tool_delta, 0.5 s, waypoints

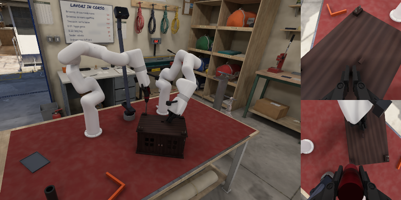R -1 411 1002, 31 95 -7, -21 0 -98, 36. L 157 557 912, -49 80 -33, -55 0 83, 8. Camera 762, 2 42 91, 100 -5 0

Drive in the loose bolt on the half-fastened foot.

R505501473500499500490 L493502510500499500501
